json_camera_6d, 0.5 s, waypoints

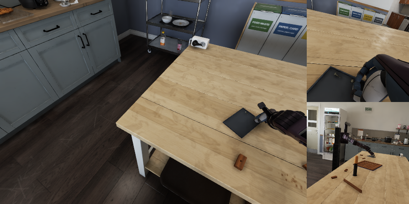R 451 73 648, -22 34 91, 84 -41 36, 0, tips 15 33 90, 17 44 91, 5 38 54, -8 36 48, -18 35 44. Base. Head 16 47. Camera 1304, 0 -68 -73
{"arm": {"position": [0.451, 0.073, 0.648], "rotation": [-0.496, -0.846, 0.194, 0.839, -0.410, 0.357], "gripper": 0.000, "thumb": [0.015, 0.033, 0.090], "index": [0.017, 0.044, 0.091], "middle": [0.005, 0.038, 0.054], "ring": [-0.008, 0.036, 0.048], "little": [-0.018, 0.035, 0.044]}, "base": [0.000, 0.000, 0.000], "head": [0.286, 0.820]}

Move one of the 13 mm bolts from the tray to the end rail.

{"arm": {"position": [0.491, 0.052, 0.590], "rotation": [-0.598, -0.767, 0.232, 0.777, -0.482, 0.405], "gripper": 0.000, "thumb": [0.015, 0.036, 0.089], "index": [0.017, 0.041, 0.089], "middle": [0.006, 0.038, 0.054], "ring": [-0.008, 0.035, 0.049], "little": [-0.018, 0.035, 0.044]}, "base": [0.000, 0.000, 0.000], "head": [0.286, 0.820]}
